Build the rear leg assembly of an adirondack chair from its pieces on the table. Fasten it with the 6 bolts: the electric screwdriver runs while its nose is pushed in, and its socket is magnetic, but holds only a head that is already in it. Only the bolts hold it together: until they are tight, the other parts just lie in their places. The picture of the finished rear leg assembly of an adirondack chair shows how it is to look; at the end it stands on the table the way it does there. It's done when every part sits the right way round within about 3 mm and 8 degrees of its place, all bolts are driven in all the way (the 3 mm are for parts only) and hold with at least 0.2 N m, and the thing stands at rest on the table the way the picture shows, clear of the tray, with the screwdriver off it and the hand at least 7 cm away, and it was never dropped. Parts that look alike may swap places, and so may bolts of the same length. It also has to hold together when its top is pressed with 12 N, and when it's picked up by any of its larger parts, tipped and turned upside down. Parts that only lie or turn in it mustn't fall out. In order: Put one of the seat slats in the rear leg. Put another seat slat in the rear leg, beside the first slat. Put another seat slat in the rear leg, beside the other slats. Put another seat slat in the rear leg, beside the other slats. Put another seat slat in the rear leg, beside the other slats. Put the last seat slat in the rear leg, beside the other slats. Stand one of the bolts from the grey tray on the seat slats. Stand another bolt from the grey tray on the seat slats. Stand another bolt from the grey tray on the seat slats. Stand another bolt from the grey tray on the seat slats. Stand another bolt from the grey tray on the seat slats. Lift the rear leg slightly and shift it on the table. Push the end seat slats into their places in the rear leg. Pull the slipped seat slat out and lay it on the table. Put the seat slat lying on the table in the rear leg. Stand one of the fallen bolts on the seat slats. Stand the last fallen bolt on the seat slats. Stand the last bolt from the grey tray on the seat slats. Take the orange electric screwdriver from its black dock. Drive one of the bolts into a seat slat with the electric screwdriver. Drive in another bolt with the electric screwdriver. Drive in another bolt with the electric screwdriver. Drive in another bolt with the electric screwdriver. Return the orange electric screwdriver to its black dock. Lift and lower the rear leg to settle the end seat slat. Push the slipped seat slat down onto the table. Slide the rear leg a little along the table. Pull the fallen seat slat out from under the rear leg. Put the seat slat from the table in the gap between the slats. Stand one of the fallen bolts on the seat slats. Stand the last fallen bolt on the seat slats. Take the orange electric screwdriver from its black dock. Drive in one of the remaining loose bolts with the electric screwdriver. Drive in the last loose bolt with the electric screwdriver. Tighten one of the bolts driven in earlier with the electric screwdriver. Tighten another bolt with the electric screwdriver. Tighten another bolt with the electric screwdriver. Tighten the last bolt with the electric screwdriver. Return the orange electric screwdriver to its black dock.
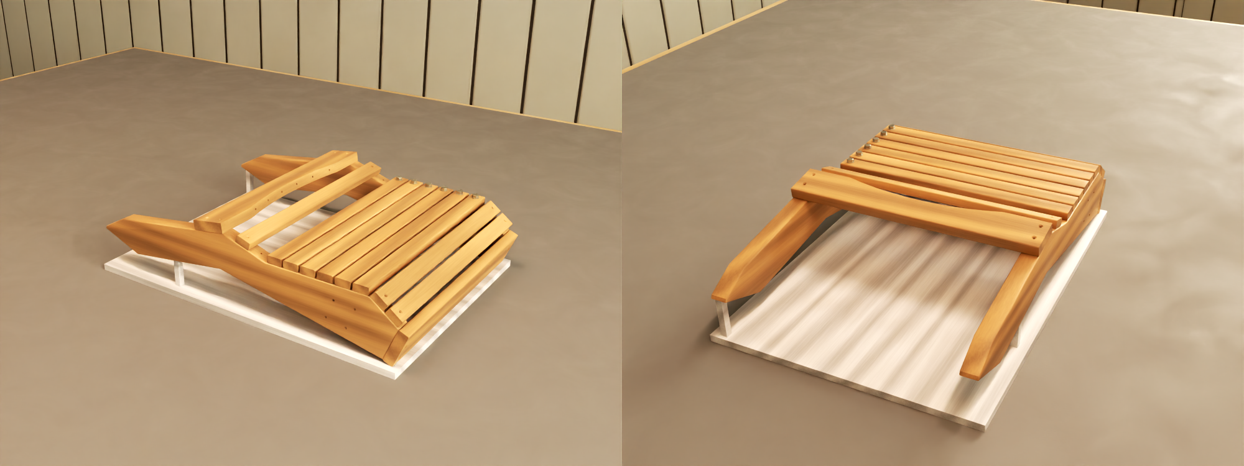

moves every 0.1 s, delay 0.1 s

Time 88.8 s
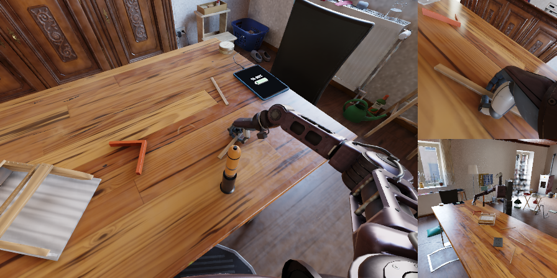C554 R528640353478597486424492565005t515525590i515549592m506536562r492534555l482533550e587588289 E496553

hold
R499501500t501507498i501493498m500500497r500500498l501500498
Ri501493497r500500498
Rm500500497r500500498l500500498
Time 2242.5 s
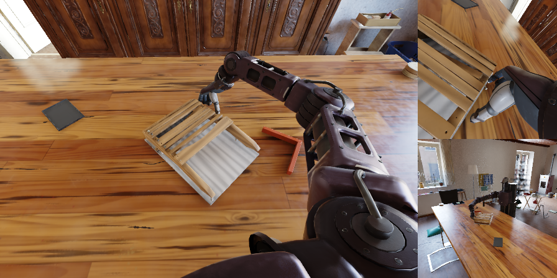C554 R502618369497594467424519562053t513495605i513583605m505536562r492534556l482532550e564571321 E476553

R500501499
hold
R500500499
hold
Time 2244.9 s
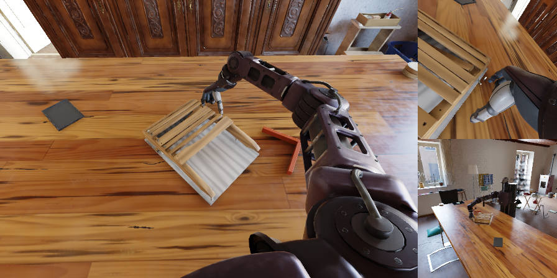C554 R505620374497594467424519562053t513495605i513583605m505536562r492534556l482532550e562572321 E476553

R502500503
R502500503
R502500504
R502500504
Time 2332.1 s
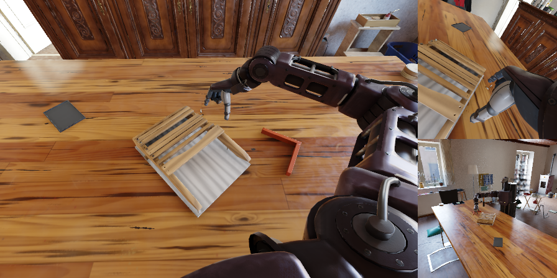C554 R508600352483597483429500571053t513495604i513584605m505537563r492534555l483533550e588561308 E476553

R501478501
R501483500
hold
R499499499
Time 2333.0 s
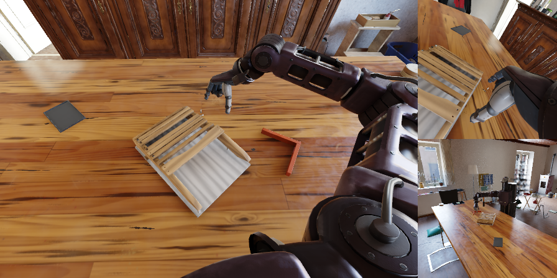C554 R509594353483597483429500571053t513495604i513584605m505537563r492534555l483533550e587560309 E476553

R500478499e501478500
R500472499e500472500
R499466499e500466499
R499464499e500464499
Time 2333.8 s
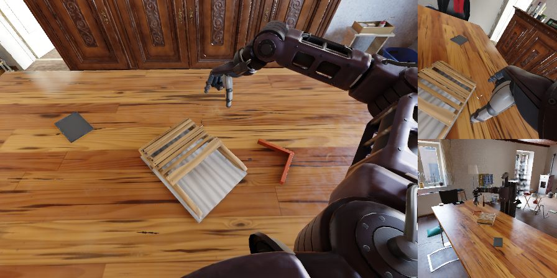C554 R509587353483597483429500571053t513495604i513584605m505537563r492534555l483533550e588554309 E476553

R499475499e499476499
R499482499e499482498
R499490499
hold
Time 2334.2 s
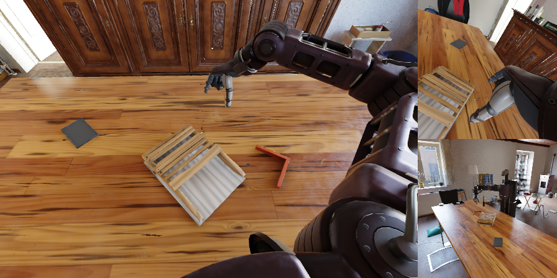C554 R509588353483597483429500571053t513495604i513584605m505537563r492534555l483533550e588554309 E476553

hold
hold
hold
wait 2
B499504498
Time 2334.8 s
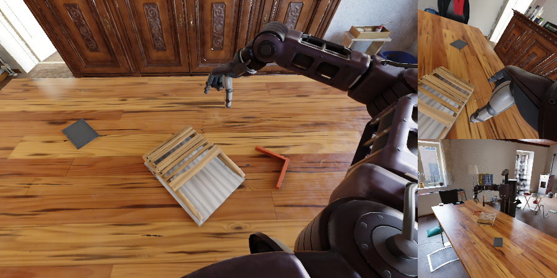C554 R509588353482597483429500571053t513495604i513584605m505537563r492534555l483533550e588554309 E476553

B498511494
B497520489
B496528485
R498499498 B495536481
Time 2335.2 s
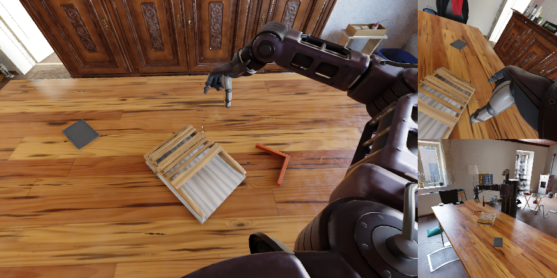C554 R508588352482597483429500571053t513495604i513584605m505537563r492534555l483533550e587554310 E476553

B493543477
B492550473
B492556470
B492561468
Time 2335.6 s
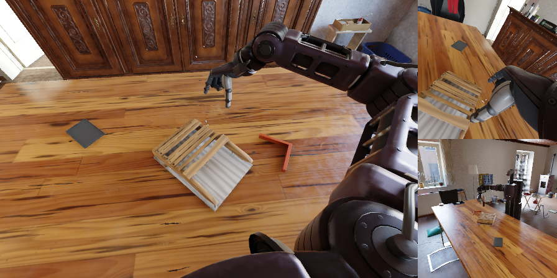C554 R508588352482597483429500571053t513495604i513584605m505537563r492534555l483533550e588554312 E476553

B491565466
B490569463
B490572462
B490574461
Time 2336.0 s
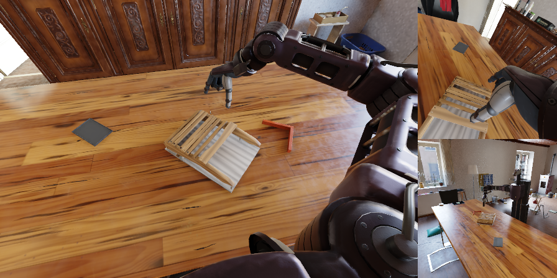C554 R508588353482597483429500571053t513495604i513584605m505537563r492534555l483533550e589554312 E476553

B490575460
B490574461
B490574461
B491571462
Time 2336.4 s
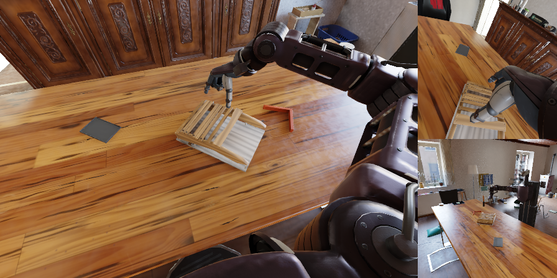C554 R509588353482597483429500571053t513495604i513584605m505537563r492534555l483533550e589554313 E476553

B491567464
B491563466
B492558469
B493553472
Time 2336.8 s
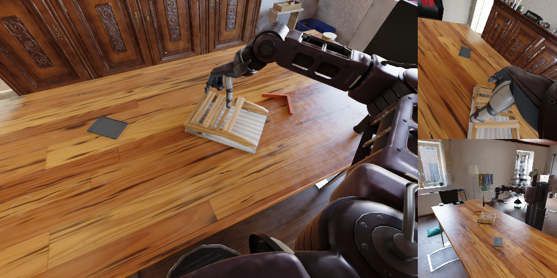C554 R509588353483597483429500571053t513495604i513584605m505537563r492534555l483533550e590554312 E476553

B493546475
B494539479
B495531484
B496523488
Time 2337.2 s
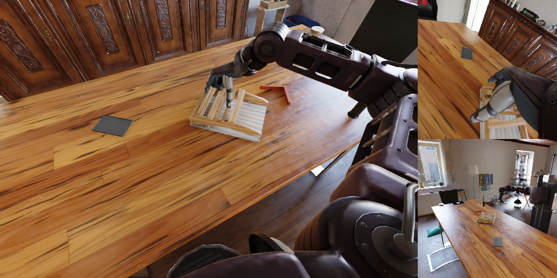C554 R509588353483597483429500571053t513495604i513584605m505537563r492534555l483533550e589554311 E476553

B497515492
hold
hold
hold
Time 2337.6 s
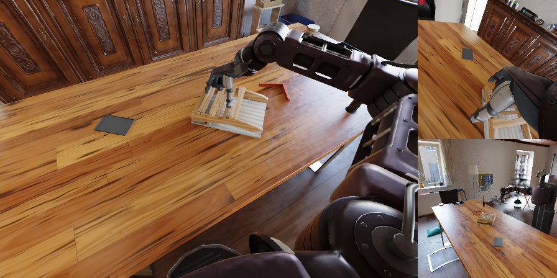C554 R509588353483597483429500571053t513495604i513584605m505537563r492534555l483533550e588554309 E476553

hold
hold
hold
hold
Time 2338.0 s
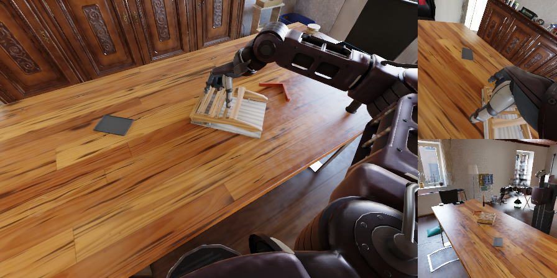C554 R509588353483597483429500571053t513495604i513584605m505537563r492534555l483533550e588554309 E476553

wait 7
Rt499498500i500502500
Rt499496499i500504499
Rt500495499i500505499
hold
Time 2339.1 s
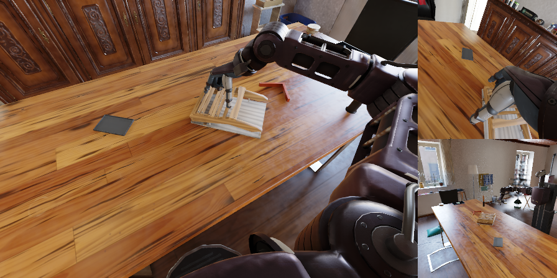C554 R509588353483597483429500571056t512492604i512586605m505537563r492534555l483533550e588554309 E476553

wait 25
R499501500501499499500
R497506502503498498500
R493514505508495495500e493509505
R489523509513492492500
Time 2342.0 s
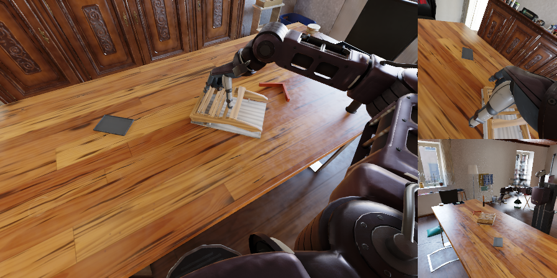C554 R508589353484597484428499570060t513490603i513587604m505537563r492534555l483533550e587554309 E476553

R485531512517488489500e484523510
R481537514521486488500e481531510
R478542513524485487500e478539508
R476544512526484487500e478544504
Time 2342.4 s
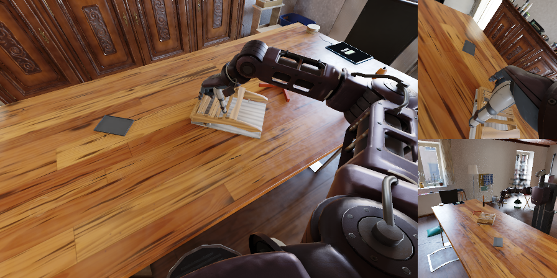C554 R504601358498600503419496558060t513490603i513587604m505537563r492534555l483533550e581562313 E476553

R476544509526484488500e478549498
R477544505526486489500e479553492
R482540502525489489500e481552485
R486537498523492489500e483551480
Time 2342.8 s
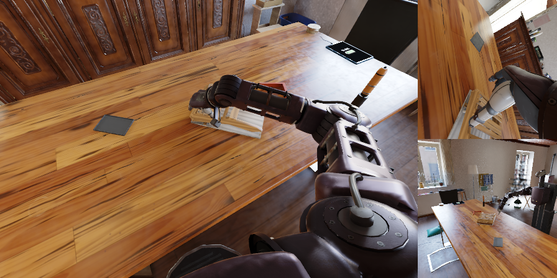C554 R496617364509593537408494538060t513490603i513587605m505537563r492534555l483533550e573580313 E476553

R491532496520494490500e486545476
R496526495517496492500e490538476
R499520495514498493500e493529479
R501514495509500495500
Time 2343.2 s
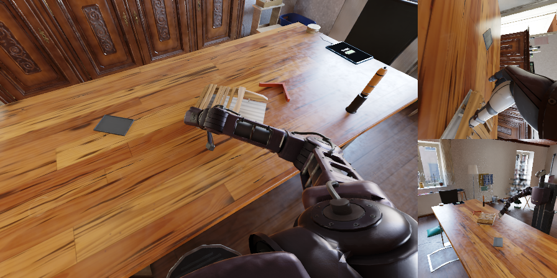C554 R492630364516578561404497528060t513490603i513587605m505537563r492534555l483533550e567598305 E476553

R500507497505500497500e497511491
hold
hold
hold
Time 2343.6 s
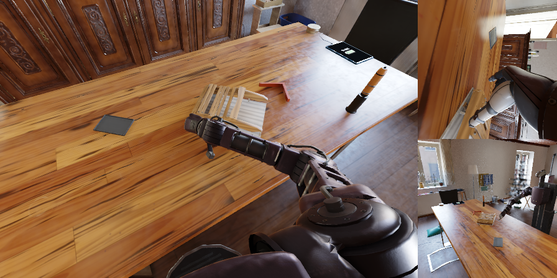C554 R492633363519571568404499527060t513490603i513587605m505537563r492534555l483533550e565603301 E476553

hold
Rt500502501i500498501
R500500499t500511501i500488501
R500501500t500511501
R501505503t500513501i500489500
R501510506t500511500i500491500
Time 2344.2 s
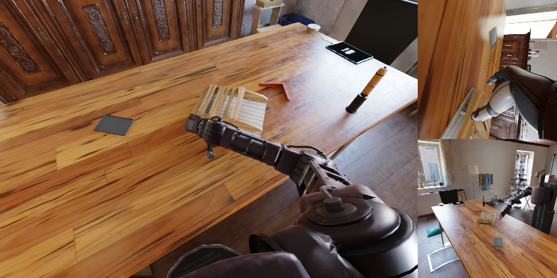C554 R493634364519571568404499528044t513500605i513576606m505537563r492534555l483533550e566603301 E476553

R502514509t500511500i500490500
R503517511t500510500i500490500
R504518512t500509500i500489500
R504518512t500508500i500494500
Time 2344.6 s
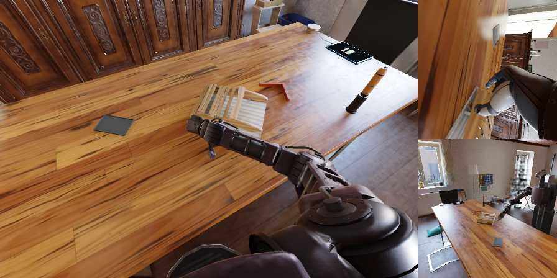C554 R494640367519571568404499528027t513512605i513564606m505537563r492534555l483533550e565604301 E476553

R504517511t500503500
R503515510t501513497i502484496m500500498r500500499l500500499
R502510507t502527491i504470488m500500497r500500497l500500498
R501505504t504535485i506465482
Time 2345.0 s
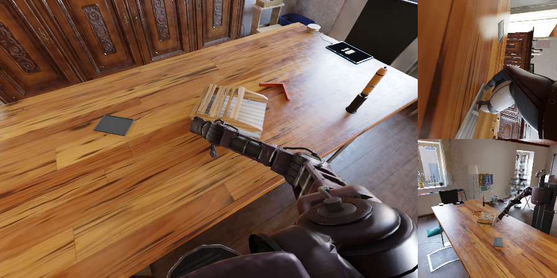C554 R495646372519571567404499528010t513522604i514552604m505537562r492534555l483533550e563605301 E476553

R500502501t499494502i498512503m500500501r500500501l500500501
hold
hold
Rm500500501
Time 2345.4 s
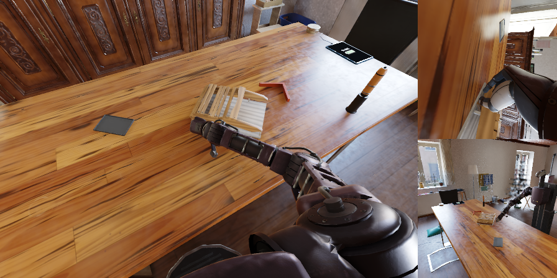C554 R495647373519571568404499527008t513525604i514554605m505537562r492534555l483532550e562605301 E476553

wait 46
Rt500502500i499499500
R500500500t500506499i500496499
R500500502t501511498i501490498m500500498r500500498l500500498
R501502505t501500500i500499500m500499500r499500500l499500500
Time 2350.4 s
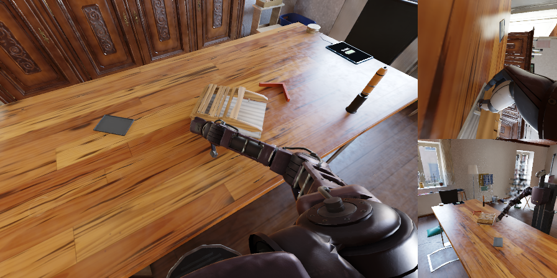C554 R495647373519571568404499528012t513523604i513557605m505537562r492534555l483533550e562605301 E476553

R501503507t500497501m500500501r500500501
R502505509i499505501m500500501l500500501
R503504509
R503504508
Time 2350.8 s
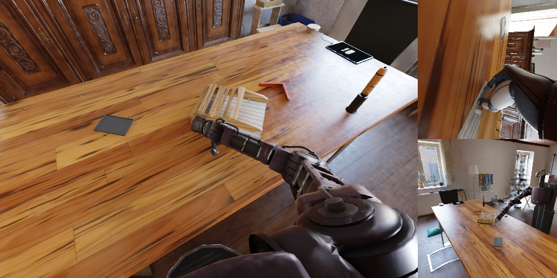C554 R496648376519571567404499528010t513524605i513555605m505536563r492534556l482533550e561604302 E476553

R502503506
R501503505
R500502504
R500501503
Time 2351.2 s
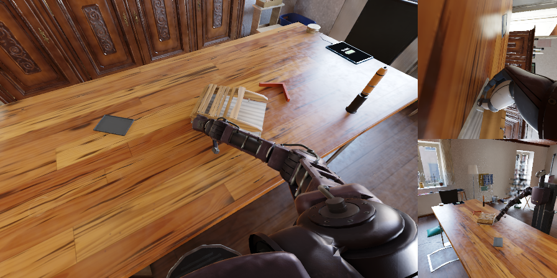C554 R497650379519571568404499527011t513523605i513556605m505537562r492534556l482533550e560604303 E476553

R500501502
hold
hold
hold
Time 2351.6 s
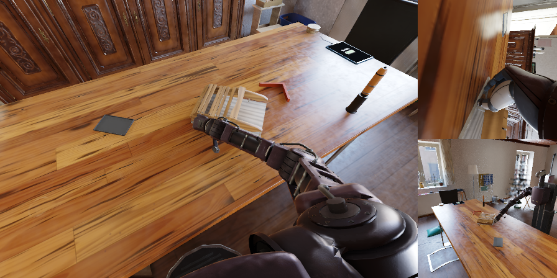C554 R497651380519571568404499528011t513523605i513556605m505537562r492534556l482533550e560604303 E476553

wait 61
R499499500500501499500t500501500i500499500
R499499500500502498500
hold
R499500500500501499500i500499500
hold
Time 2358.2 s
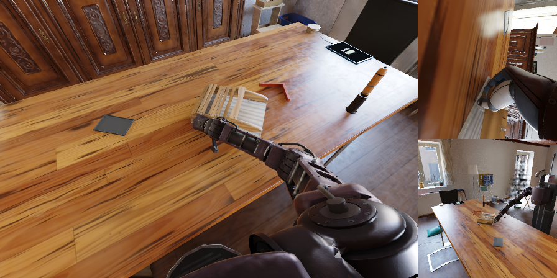C554 R497651380521571567404501529010t513524605i513555605m505537562r492534556l482533550e559604303 E476553

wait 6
R500499500
R501499501
R501499502
hold
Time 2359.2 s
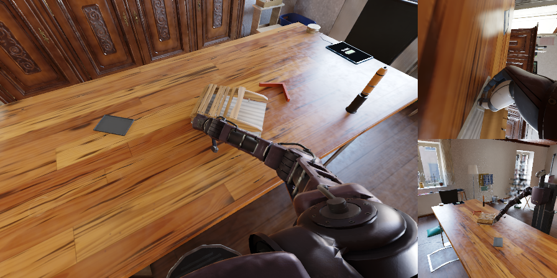C554 R497651380521571567404501529009t513524605i513554605m505536562r492534556l482533550e558604304 E476553

R500499501
R500499501
hold
R500500501
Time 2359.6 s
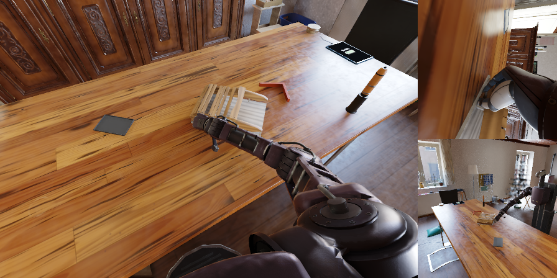C554 R498651381521571567404501529009t513524605i513554605m505536562r492534556l482533550e558604304 E476553

R500500501
R500499501
R500499501
hold
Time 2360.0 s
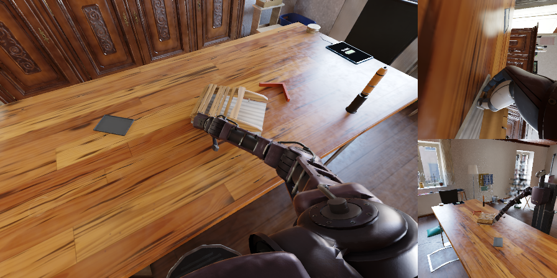C554 R498651382521571567404501529009t513524605i513554605m505536562r492534556l482533550e558603304 E476553

R500500500
R500500500
R500500501
R499499501
R500499499
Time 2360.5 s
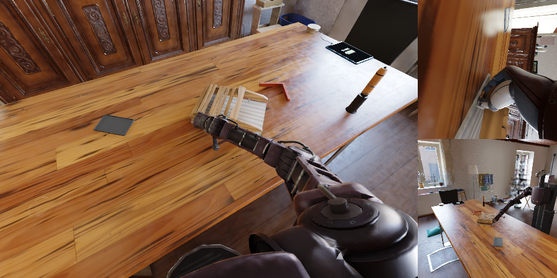C554 R498651383521571567404501529008t513525605i513554605m505536562r492534556l482533550e558603305 E476553

hold
Rt499499499
hold
R499500499
Rt499499500
hold
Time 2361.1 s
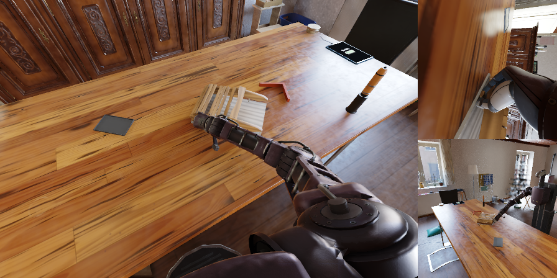C554 R498651382521571567404501529009t513524604i513554605m505536562r492534556l482533550e558603304 E476553

Rt500504500i500495499r500500499
Rt501510498i502489497m500500497r500500497l500500498
Rt502514496i503485495
Rt500497501i499504501m500500501r500500501l500500501
Ri499506501l500500501
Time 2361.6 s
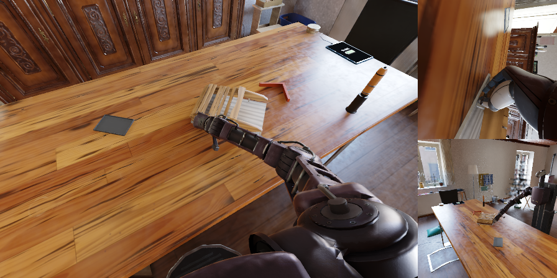C554 R498651382521571567404501529003t513528604i514549604m505537560r492534554l482533549e558603304 E476553

R500500500t501494502i498508502
Rt500497501i499504501
Rt500499500i500501500
Ri500499500
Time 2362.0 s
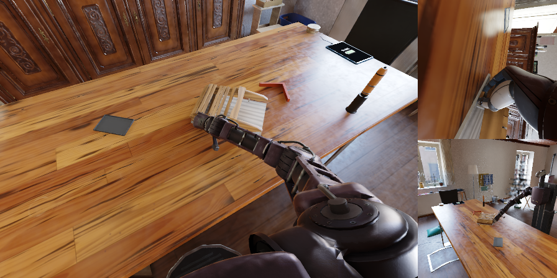C554 R498651382521571567404501529009t513525605i513555606m505536563r492534556l482533550e558603305 E476553

hold
Ri500499500
hold
Rt499499500
hold
hold
hold
hold
hold
Rt499498500
hold
hold
hold
hold
Rt498498501
hold
hold
hold
hold
hold
hold
hold
Rt499498500
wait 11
Rt500498500
hold
hold
hold
hold
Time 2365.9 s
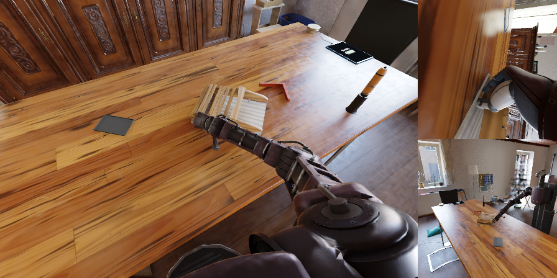C554 R498651383521571567404501529009t513524604i513554605m505537563r492534556l482533550e558603305 E476553

hold
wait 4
Rt499499501
hold
hold
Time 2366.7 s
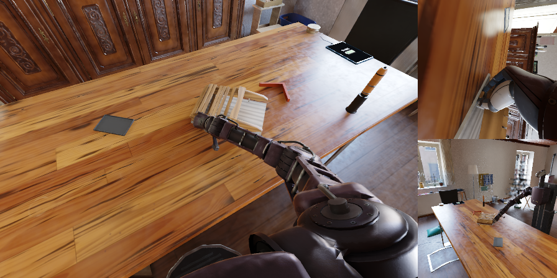C554 R498651383521571567404501529009t513524605i513554605m505537563r492534556l482533550e558603305 E476553

hold
hold
Rt499499500
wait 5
Rt499498499
Rt500500499i500499500
R499499499t500501500
Ri500497499
Rt501506499i501494498m500500498r500500498l500500499
Ri501494498m500500497l500500498
